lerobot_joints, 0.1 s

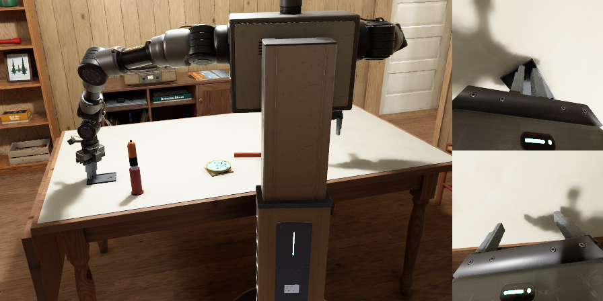R joints 84 31 -115 113 -65 -15 -32, 427 -218 882, 0 0 -100, 37 -93 0, 103. L joints 60 76 -121 65 -25 7 -29, 299 754 778, 8 14 -99, 87 -49 0, 14. Torso joints 832. Base. Camera -1201 170 1509, 92 2 -39, 1 -100 -3
{"right_j1.pos": 83.7, "right_j2.pos": 30.8, "right_j3.pos": -115.1, "right_j4.pos": 112.6, "right_j5.pos": -65.3, "right_j6.pos": -15.5, "right_j7.pos": -31.9, "right_grip.pos": 93, "left_j1.pos": 59.7, "left_j2.pos": 76.2, "left_j3.pos": -121.4, "left_j4.pos": 64.6, "left_j5.pos": -25.5, "left_j6.pos": 7.5, "left_j7.pos": -29.2, "left_grip.pos": 13, "t1.pos": 831.8, "forward.pos": 0.0, "left.pos": 0.0, "turn_left.pos": 0.0}

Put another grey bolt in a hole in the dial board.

{"right_j1.pos": 83.7, "right_j2.pos": 30.8, "right_j3.pos": -115.1, "right_j4.pos": 112.6, "right_j5.pos": -65.3, "right_j6.pos": -15.5, "right_j7.pos": -31.9, "right_grip.pos": 93, "left_j1.pos": 59.9, "left_j2.pos": 76.3, "left_j3.pos": -121.4, "left_j4.pos": 65.0, "left_j5.pos": -25.7, "left_j6.pos": 7.2, "left_j7.pos": -29.2, "left_grip.pos": 8, "t1.pos": 831.8, "forward.pos": 0.0, "left.pos": 0.0, "turn_left.pos": 0.0}
